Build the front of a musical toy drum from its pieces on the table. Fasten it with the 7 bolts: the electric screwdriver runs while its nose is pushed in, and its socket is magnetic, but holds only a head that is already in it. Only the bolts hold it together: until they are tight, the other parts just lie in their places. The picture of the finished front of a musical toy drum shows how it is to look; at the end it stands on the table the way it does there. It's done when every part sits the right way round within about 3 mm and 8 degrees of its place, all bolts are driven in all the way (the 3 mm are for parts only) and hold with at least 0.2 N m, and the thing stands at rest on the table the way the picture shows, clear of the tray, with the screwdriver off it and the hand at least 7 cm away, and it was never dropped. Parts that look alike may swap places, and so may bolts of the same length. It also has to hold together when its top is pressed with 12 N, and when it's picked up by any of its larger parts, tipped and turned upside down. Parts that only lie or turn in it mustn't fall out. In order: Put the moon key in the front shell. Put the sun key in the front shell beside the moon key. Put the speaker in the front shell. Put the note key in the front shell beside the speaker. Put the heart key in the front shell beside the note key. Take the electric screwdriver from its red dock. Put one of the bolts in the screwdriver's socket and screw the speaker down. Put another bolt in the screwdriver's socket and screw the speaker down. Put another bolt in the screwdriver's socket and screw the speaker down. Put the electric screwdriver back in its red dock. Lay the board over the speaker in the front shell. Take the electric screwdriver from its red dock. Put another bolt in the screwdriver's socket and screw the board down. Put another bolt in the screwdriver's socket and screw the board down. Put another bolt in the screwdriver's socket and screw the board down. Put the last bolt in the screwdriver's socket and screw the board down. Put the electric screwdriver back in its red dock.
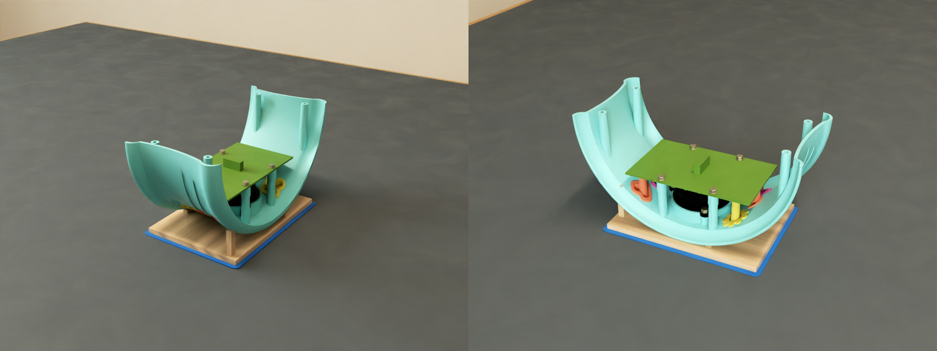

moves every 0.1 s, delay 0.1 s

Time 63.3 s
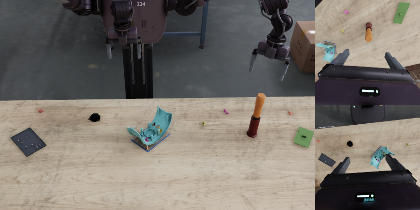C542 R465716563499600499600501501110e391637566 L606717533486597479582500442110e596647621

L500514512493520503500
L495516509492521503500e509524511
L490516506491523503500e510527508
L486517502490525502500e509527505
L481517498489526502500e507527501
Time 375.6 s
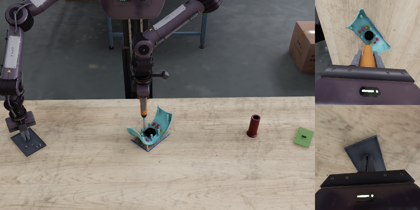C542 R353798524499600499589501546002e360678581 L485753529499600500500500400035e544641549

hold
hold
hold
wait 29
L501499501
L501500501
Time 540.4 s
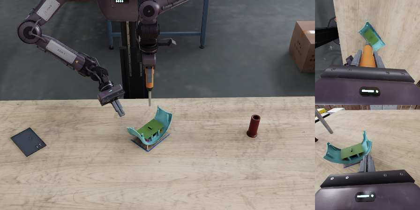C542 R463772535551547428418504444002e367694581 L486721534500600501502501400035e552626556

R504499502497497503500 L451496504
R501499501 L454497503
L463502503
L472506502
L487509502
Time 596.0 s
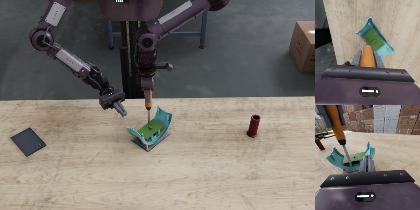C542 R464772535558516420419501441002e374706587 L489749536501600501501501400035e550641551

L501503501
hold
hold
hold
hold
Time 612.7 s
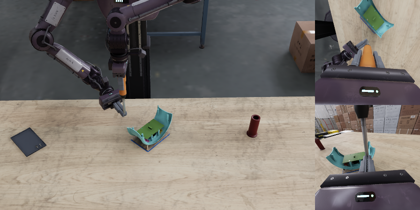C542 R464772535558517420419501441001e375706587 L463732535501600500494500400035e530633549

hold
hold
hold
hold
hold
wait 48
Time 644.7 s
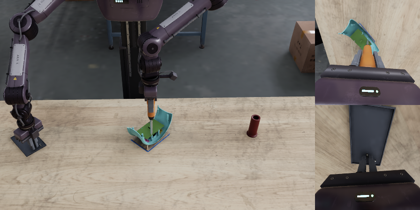C542 R365798511500600499559500581008e366683572 L493747518500600501501501400035e549639551

R501499502
R501499502500500500492
hold
hold
hold
hold
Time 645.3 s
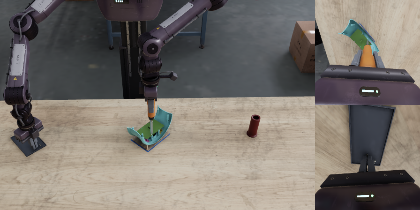C542 R365798511500600499559500581001e366683572 L492747518500600501501501400035e548639551

hold
hold
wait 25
L501499501
L501500501
L502500502
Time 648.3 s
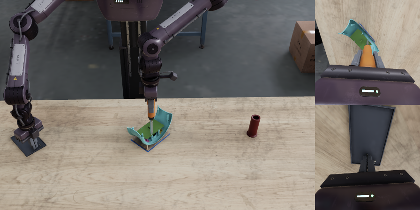C542 R365798511500600499559500581002e366683572 L493747518500600501501501400035e548640551

L502500502
hold
hold
R501499501
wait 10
L500500502
hold
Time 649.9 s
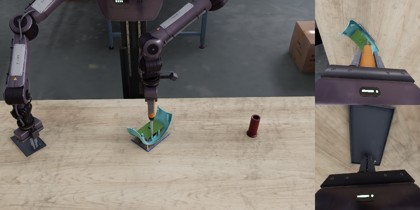C542 R365798511500600500559500581002e366683572 L493747518500600501501501400035e549640551

L499500501
hold
L499500501
hold
hold
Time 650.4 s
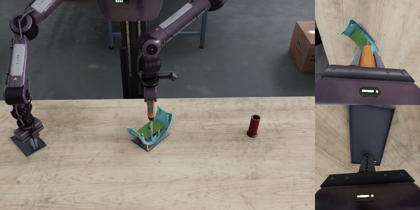C542 R365798511500600500559500581002e366683572 L492747518501600500501500400035e547640550

hold
L501499501
L502499501
L502499501
hold
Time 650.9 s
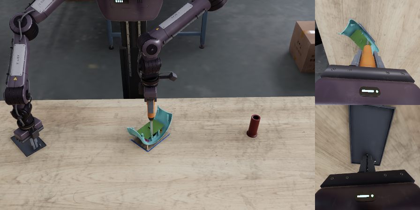C542 R365798511500600500559500581002e366683572 L492747518501600501501501400035e548640551

hold
L501499501
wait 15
R501497502 L501500501
R500492502 L501501501
R502486502499498500500 L501502502
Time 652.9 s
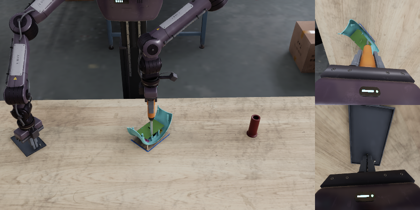C542 R365796511500600499559500581002e365682572 L493747518500600501501501400035e548640551

R510482503495491499500
R520483505491483499500 L501503502
R532487506486475498500 L501503502
R542491507483468497500 L501503502
R546494509481465497500
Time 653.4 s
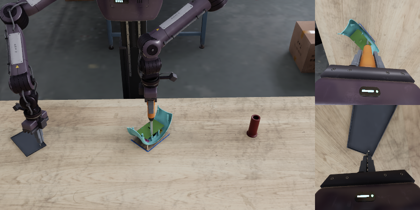C542 R378789513506598481525517595002e353676584 L492748518500600500501500400035e548640551

R547495511480464497500e487493518
R548493512479464499500 L501503502e496500499
R548491512478465501500 L501503502
R547490513476467504500 L501503501
R546490512474469506500 L502503501
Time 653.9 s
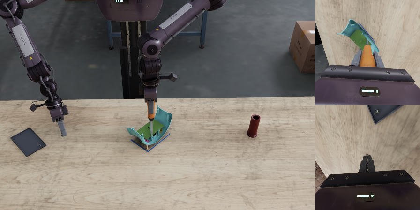C542 R404785520527585455464553577002e348674593 L492748518500600501501501400035e547640551

R546491511472471508500 L501504501
R547491509471472509500
R547491509470473511500
R547491509469475512500e515523489
R546489510468478514500 L501504502
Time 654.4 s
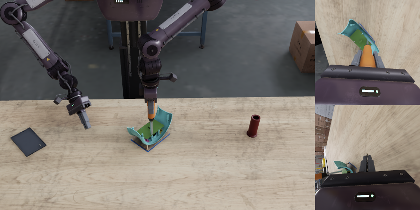C542 R430780525543560433427567513002e352683592 L492748518501600501501501400035e547640550

R545488511467480516500
R545489512466483517500
R544489512466486517500
R542490511468488516500
R537491510471490515500
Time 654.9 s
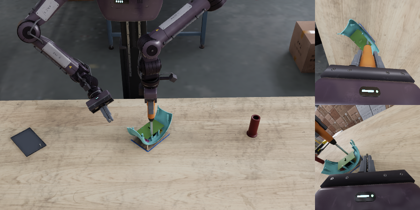C542 R453775531552530420415530456002e367700588 L492749518500600501501501400035e547640550

R530492510476491512500e528519495
R523493509482493509500 L501504502
R516495506488496506500
R509497504494498503500 L501503502
R504497502497498501500
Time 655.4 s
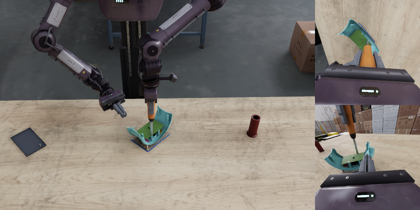C542 R465772535558514419418501442002e377707587 L493749518500600500501500400035e547640550

R501499501
R500500500500500500500 L501503501
hold
hold
hold
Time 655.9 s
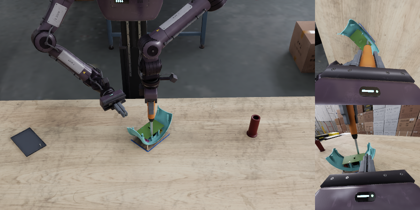C542 R465772535558513420419501441002e377707587 L493749518500600501501501400035e547640550

L501503502
L501504502
hold
hold
hold
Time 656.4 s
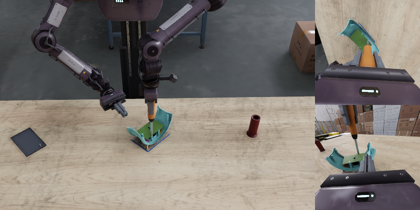C542 R465772535558513420419501441002e377707587 L493749518500600501501501400035e547640550

L501504502
hold
hold
hold
hold
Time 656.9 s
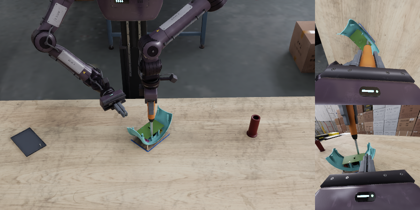C542 R465772535558513420419501441002e377707587 L493749518500600501501501400035e547641550

hold
hold
hold
hold
hold
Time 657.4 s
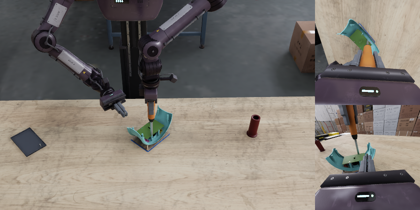C542 R465772535558513420419501441002e377707586 L493749518500600500502500400035e547641550

hold
hold
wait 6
L501501502
L501491501500496500500
L501481501500493500500
